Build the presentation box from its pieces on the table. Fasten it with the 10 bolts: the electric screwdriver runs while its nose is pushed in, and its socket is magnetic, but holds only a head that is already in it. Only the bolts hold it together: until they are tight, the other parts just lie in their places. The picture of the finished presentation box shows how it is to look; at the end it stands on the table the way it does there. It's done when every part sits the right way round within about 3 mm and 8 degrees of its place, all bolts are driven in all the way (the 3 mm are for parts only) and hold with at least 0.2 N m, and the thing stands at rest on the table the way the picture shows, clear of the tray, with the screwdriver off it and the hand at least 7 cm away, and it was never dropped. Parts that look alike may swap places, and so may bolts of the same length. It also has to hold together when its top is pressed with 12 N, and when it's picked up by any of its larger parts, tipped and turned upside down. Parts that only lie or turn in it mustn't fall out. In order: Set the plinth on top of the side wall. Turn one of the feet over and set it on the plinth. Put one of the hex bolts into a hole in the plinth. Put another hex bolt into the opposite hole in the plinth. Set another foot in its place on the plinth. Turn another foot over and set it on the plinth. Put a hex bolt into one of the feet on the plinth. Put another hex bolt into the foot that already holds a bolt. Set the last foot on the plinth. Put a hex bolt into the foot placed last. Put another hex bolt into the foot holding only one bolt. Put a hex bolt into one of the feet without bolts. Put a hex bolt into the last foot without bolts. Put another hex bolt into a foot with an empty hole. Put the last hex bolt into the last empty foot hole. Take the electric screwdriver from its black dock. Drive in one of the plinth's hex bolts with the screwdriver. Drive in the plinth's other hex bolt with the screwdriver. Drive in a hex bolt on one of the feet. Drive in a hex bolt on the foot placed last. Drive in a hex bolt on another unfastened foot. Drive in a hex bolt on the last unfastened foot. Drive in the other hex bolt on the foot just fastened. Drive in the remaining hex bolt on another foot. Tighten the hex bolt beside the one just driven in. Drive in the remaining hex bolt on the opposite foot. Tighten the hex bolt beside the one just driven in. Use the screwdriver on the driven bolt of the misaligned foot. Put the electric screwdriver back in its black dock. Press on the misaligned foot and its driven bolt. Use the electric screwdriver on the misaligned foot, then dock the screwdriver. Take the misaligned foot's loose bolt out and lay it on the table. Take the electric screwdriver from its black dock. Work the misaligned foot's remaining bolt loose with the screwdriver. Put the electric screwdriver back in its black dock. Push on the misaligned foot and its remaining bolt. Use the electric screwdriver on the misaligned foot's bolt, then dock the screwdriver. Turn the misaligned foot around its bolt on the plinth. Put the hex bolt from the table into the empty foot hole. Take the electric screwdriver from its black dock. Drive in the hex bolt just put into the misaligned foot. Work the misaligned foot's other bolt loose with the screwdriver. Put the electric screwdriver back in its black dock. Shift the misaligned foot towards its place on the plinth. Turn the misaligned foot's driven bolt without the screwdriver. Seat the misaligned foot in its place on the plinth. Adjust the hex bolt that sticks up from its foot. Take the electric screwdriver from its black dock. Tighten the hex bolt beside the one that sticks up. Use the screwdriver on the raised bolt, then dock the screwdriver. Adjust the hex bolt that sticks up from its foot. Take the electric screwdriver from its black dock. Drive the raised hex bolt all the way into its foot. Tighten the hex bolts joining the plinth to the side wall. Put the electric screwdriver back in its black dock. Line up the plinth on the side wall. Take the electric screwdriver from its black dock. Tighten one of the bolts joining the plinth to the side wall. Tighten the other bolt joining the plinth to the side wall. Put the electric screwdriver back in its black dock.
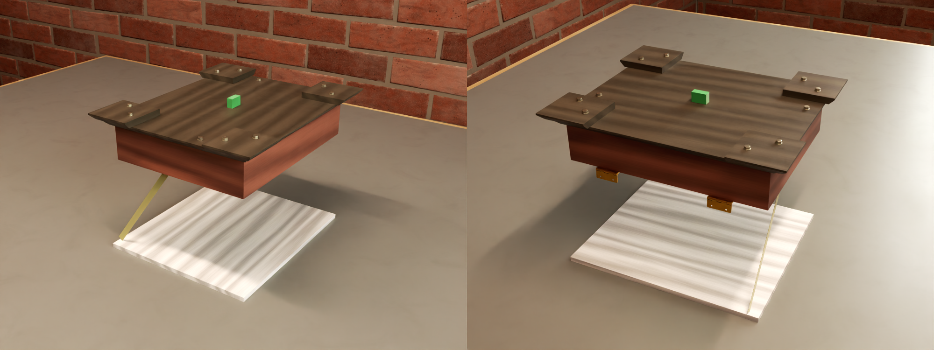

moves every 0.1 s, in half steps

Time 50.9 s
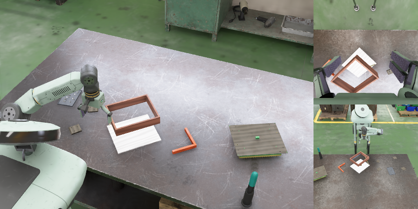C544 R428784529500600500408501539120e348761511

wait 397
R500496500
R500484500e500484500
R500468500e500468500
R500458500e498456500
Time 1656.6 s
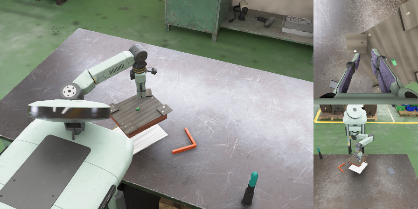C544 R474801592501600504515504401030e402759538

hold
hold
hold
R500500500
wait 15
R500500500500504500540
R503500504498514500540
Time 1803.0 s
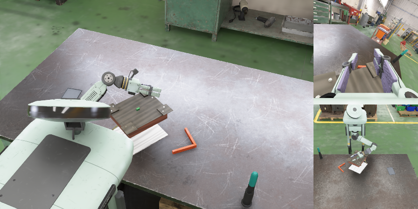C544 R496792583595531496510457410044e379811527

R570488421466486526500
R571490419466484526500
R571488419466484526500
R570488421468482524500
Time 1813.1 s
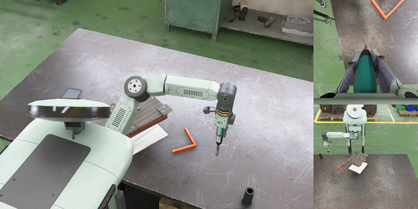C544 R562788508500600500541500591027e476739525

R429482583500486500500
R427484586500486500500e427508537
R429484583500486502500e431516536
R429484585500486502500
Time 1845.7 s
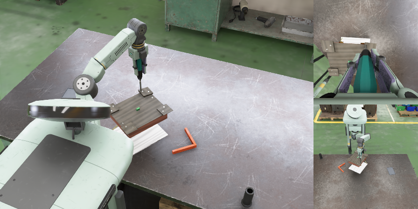C544 R473775602500600499577501564027e419748539

R502500498
hold
R502498500
R502500498
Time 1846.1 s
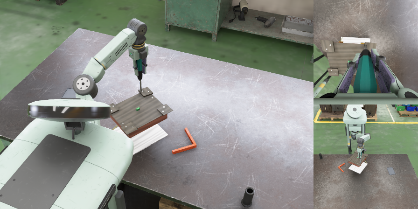C544 R473775602500600499577501564027e419748539

R502500498
hold
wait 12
R502498500
hold
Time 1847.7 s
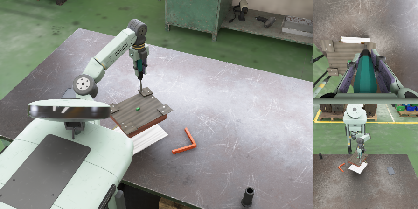C544 R474775602500600499577501564027e419748539

R502498498
hold
hold
R500498500
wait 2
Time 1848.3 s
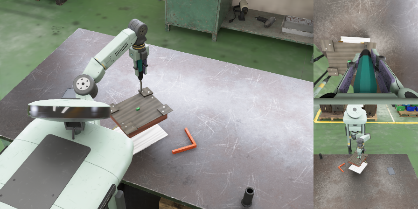C544 R474775602500600499577501564027e419748539

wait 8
R502498498
hold
hold
hold
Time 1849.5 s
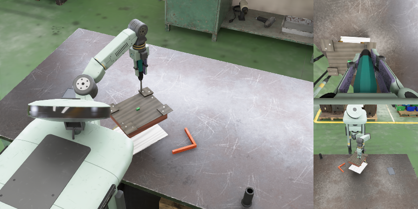C544 R474775601500600499577501564027e419748539

hold
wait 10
R502498498
hold
hold
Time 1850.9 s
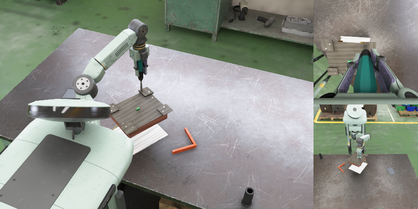C544 R474775601500600499577501564027e419748539

hold
hold
hold
R500498500
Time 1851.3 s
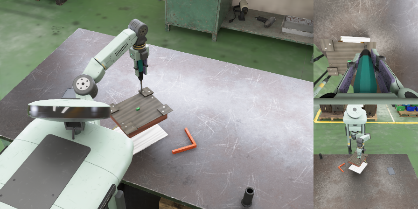C544 R474775601500600499577501564027e419748539

hold
hold
hold
hold
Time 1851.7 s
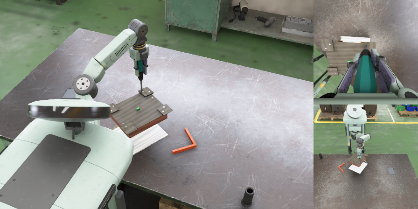C544 R474775601500600499577501564027e419748539

hold
hold
hold
hold
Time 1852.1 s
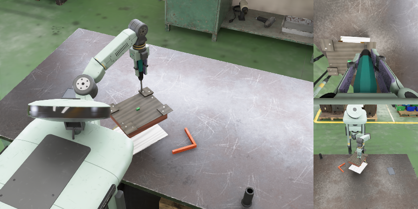C544 R474775601500600499577501564027e419748539

R502498500
hold
hold
hold
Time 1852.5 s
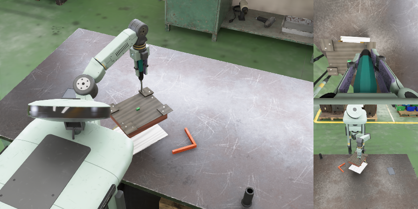C544 R475775601500600499577501564027e419748539

R500498498
hold
hold
hold
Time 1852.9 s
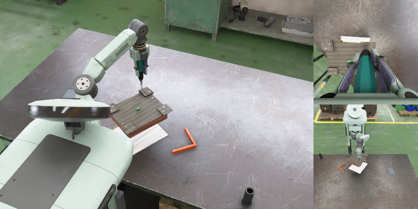C544 R474775601500600499577501564027e419748539

hold
hold
hold
hold
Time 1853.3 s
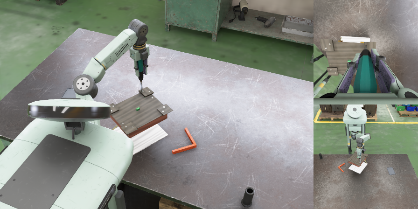C544 R475775601500600499577501564027e419748539

hold
hold
hold
hold
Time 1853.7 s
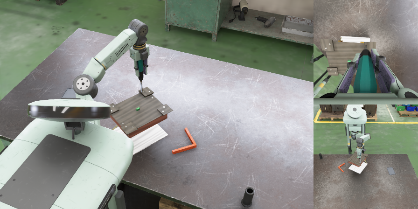C544 R475775601500600499577501564027e419748539

hold
hold
hold
hold
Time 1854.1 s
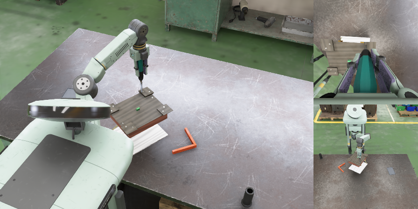C544 R475775601500600499577501564027e419748539

hold
hold
hold
hold
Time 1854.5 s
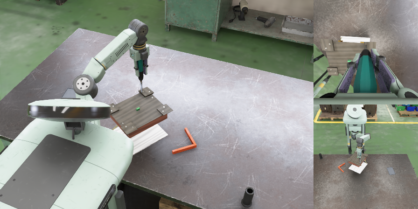C544 R475775601500600499577501564027e419748539

hold
hold
hold
hold
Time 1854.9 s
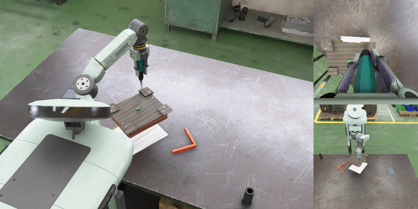C544 R475775601500600499577501564027e419748539

hold
hold
hold
hold
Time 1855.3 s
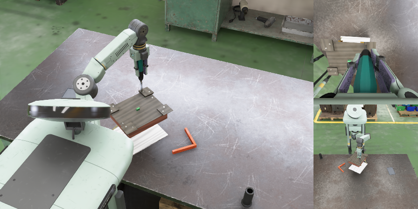C544 R475775601500600499577501564027e419748539

hold
hold
hold
hold
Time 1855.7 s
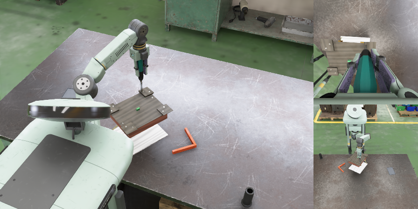C544 R475775601500600499577501564027e419748539

hold
hold
hold
hold
